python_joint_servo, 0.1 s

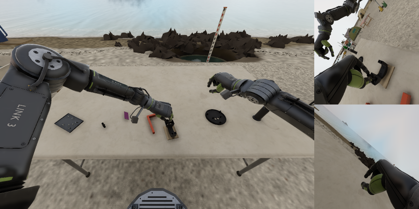R joints 55 69 -50 115 44 -43 41, 562 -273 242, 48 13 -87, 84 22 50, 5, tips 15 33 124, 16 62 125, 6 44 74, -10 41 66, -21 39 59. L joints 109 12 -140 89 26 26 48, 471 -56 97, 20 -28 -94, 30 93 -22, 0, tips 16 -36 125, 16 -58 126, 6 -44 70, -10 -41 62, -22 -40 56. Torso joints 373. Base. Head 0 45. Camera 104 -2 584, 71 0 -71, 0 -100 0
right.servo_j([0.961, 1.198, -0.878, 2.013, 0.769, -0.750, 0.707])
right.gripper.move(0.005)
right.move_thumb(0.015, 0.033, 0.124)
right.move_index(0.016, 0.062, 0.125)
right.move_middle(0.006, 0.044, 0.074)
right.move_ring(-0.010, 0.041, 0.066)
right.move_little(-0.021, 0.039, 0.059)
left.servo_j([1.894, 0.204, -2.451, 1.546, 0.453, 0.453, 0.842])
left.gripper.move(0.000)
left.move_thumb(0.016, -0.036, 0.125)
left.move_index(0.016, -0.058, 0.126)
left.move_middle(0.006, -0.044, 0.070)
left.move_ring(-0.010, -0.041, 0.062)
left.move_little(-0.022, -0.040, 0.056)
torso.move(0.373)
base.move(0.000, 0.000, 0.000)
head.move(0.001, 0.786)

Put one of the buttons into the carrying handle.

right.servo_j([0.962, 1.199, -0.878, 2.013, 0.772, -0.751, 0.706])
right.move_thumb(0.015, 0.032, 0.124)
right.move_index(0.015, 0.062, 0.125)
right.move_ring(-0.010, 0.040, 0.065)
right.move_little(-0.021, 0.039, 0.060)
left.servo_j([1.874, 0.210, -2.440, 1.540, 0.427, 0.445, 0.850])
left.move_thumb(0.016, -0.041, 0.123)
left.move_index(0.017, -0.054, 0.125)
left.move_little(-0.022, -0.040, 0.055)
